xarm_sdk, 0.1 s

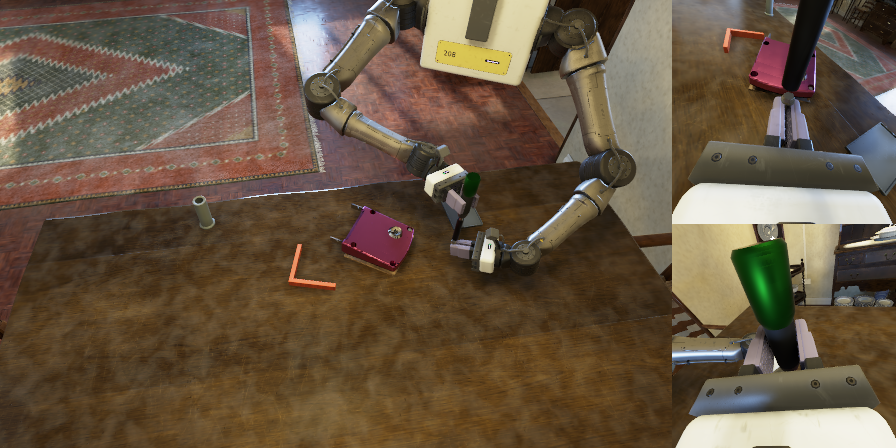R 562 98 290, 63 77 0, 77 -63 0, 29. L 559 106 109, 1 -98 -20, -100 -1 1, 5. Base. Camera 1345 86 1095, -59 -24 -77, -37 93 -1
right.set_servo_cartesian([562.5, 98.3, 289.7, -23.8, -89.7, -105.6])
right.set_gripper_position(262)
left.set_servo_cartesian([559.3, 106.4, 108.7, 178.4, -78.2, -87.9])
left.set_gripper_position(41)
base.move(0.0, 0.0, 0.0)

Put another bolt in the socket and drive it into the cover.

right.set_servo_cartesian([562.5, 98.3, 290.5, -24.7, -89.7, -104.6])
right.set_gripper_position(160)
left.set_servo_cartesian([559.0, 106.5, 108.6, 178.5, -78.0, -88.1])
left.set_gripper_position(0)
